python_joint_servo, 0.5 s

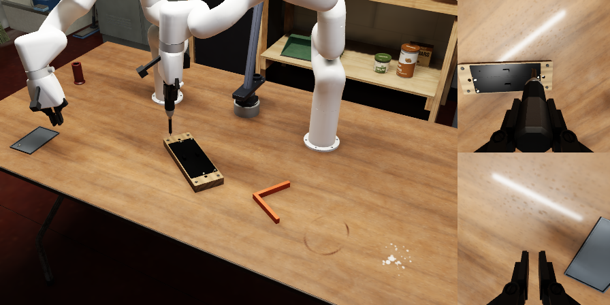R joints -21 12 1 119 17 53 -54, 532 -449 129, 4 24 -97, 40 -89 -21, 12. L joints 61 5 -10 109 4 62 13, 375 -83 252, 2 -10 -99, -60 -80 7, 30. Camera 1548 773 1049, -71 -39 -58, -48 88 0
right.servo_j([-0.364, 0.213, 0.025, 2.079, 0.298, 0.921, -0.935])
right.gripper.move(0.012)
left.servo_j([1.063, 0.084, -0.170, 1.894, 0.072, 1.078, 0.226])
left.gripper.move(0.030)

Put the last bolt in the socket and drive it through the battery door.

right.servo_j([-0.320, 0.486, -0.124, 1.818, 0.133, 0.854, -0.447])
left.servo_j([1.069, 0.120, -0.131, 1.967, 0.022, 1.001, -0.013])
left.gripper.move(0.000)
